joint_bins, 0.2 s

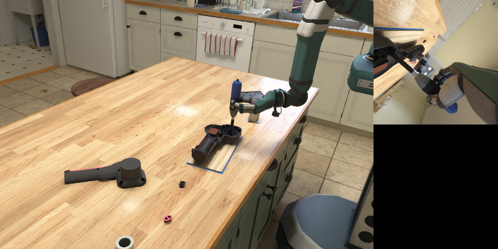R joints -49 61 119 -90 -91, 473 417 180, 98 20 0, -20 98 -2, 26, tips 15 27 124, 24 68 125, 6 68 125. Torso joints 698. Base. Camera 85 1429 653, 44 -76 -47, -85 -52 4

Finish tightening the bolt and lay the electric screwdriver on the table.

128 130 127 127 128 31 128 128 128 128 128 128 128 128 128 128 128 128 128
